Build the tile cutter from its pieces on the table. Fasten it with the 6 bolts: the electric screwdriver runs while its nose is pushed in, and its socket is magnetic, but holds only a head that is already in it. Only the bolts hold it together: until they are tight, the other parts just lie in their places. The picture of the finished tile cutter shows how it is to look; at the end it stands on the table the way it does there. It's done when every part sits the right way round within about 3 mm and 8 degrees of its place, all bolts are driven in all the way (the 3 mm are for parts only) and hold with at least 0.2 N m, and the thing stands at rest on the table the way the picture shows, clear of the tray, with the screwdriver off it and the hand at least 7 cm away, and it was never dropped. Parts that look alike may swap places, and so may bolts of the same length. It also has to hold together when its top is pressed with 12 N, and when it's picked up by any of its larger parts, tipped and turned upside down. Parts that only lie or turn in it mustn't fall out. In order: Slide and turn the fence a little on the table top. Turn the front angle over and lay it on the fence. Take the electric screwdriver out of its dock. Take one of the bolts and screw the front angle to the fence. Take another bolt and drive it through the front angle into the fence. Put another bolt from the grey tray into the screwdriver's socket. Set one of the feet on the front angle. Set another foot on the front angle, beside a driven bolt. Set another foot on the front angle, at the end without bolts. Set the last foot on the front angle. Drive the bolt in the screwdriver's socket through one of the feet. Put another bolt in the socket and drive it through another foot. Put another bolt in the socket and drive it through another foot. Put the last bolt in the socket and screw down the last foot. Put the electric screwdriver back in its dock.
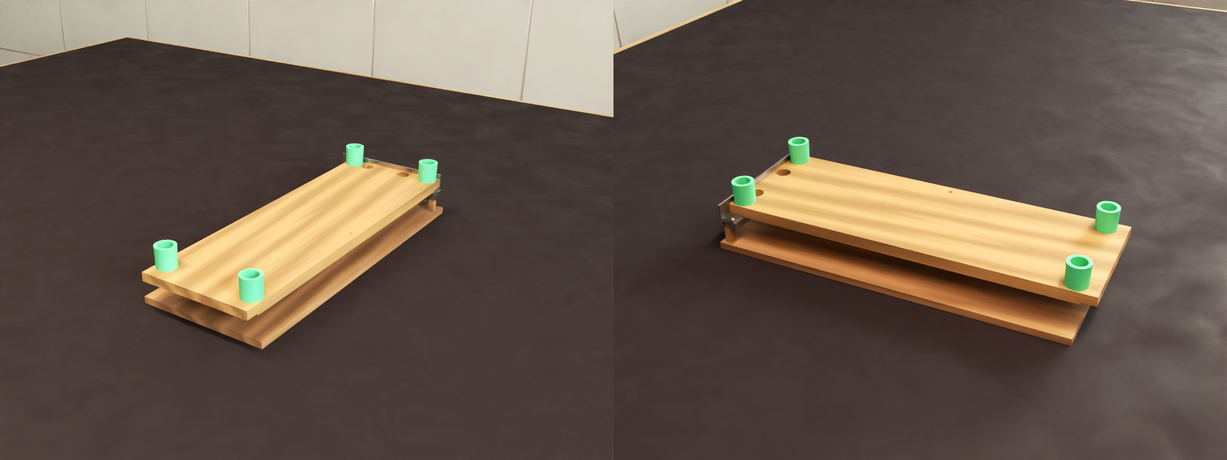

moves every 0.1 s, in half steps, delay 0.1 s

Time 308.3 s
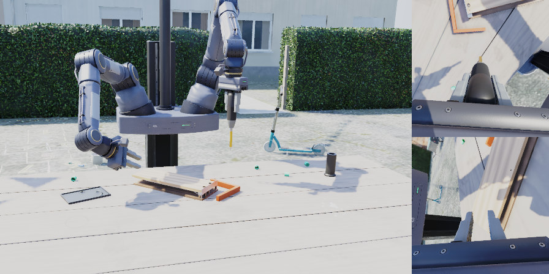C513 R435610609558555560496576435028e395517625 L529563635500600500432500574036e521460702

R424510517514516549500 L552490546
R423510514513518551500 L556492547
R424512512511518550504 L556496547
R425514511510520547500 L554496547
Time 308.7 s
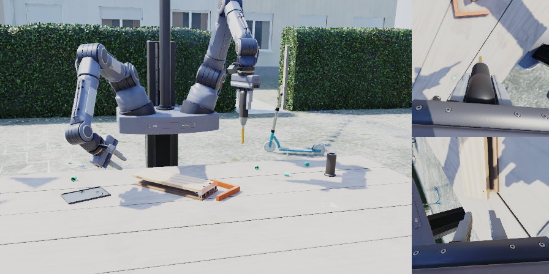C513 R419612613544566561460575447032e397512626 L541561645500600500432500574036e526459710

R422514511509522549500 L551492547
R425514515507522550500 L550490546
R425516515505522549500 L550490549
R428518514501524547500 L550490546
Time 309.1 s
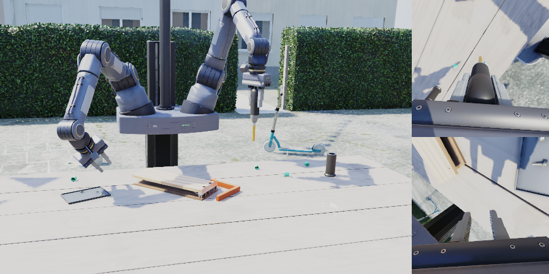C513 R402616616528575560427557462032e400510626 L553561655500600500432500574036e530459717

R428520514499524547500 L550490542
R426520513499524547500 L544492536
R426520513497526546500 L536494530
R429518513494526543500 L524494523
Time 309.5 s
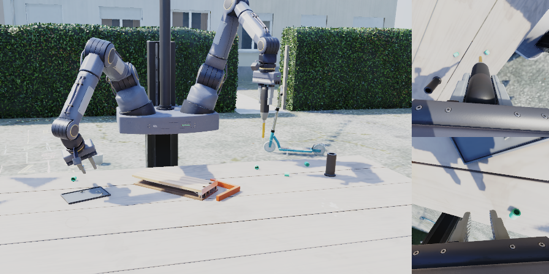C513 R386621619511582557406527479032e404510626 L563560663500600500432500574036e532459722

R438514509492522539500 L514494517
R452510508495516529500
R472506505497510517500
R485504503498504508500
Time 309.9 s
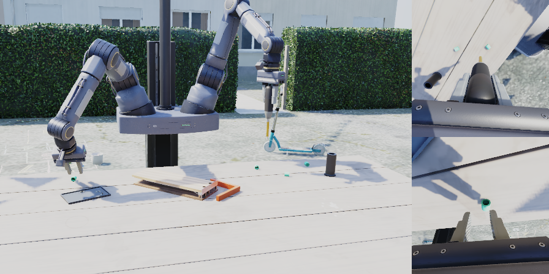C513 R374624621499585553400502494032e407512625 L566559665500600500432500574036e533459723

L499496502
hold
R501498503500500500500
hold
hold
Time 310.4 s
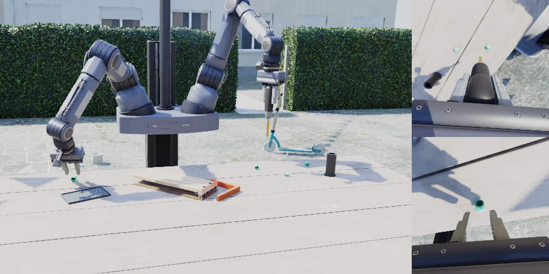C513 R373624621497585553400500495032e407512625 L566559665500600500432500574036e533459723

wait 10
R498508499
R498518499
R500524500
R501526503
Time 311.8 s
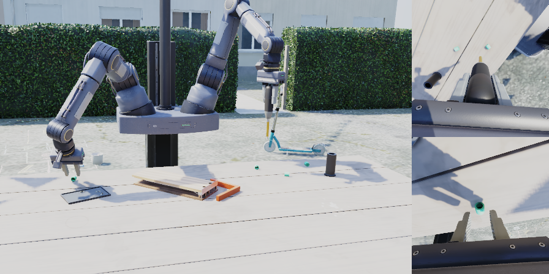C513 R373627620497585553400500495032e406515625 L566559665500600500432500574036e533459723

R501522503
R502512501
hold
R499500502
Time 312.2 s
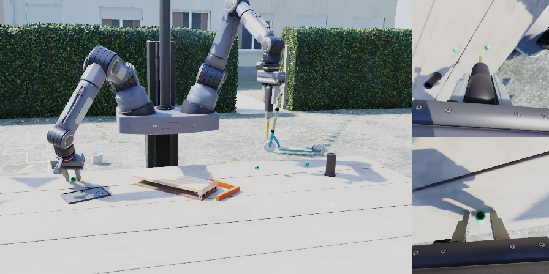C513 R374631620497585553400500495032e406518624 L566559665500600500432500574036e533459723

R499498502500500500479
hold
hold
hold
hold
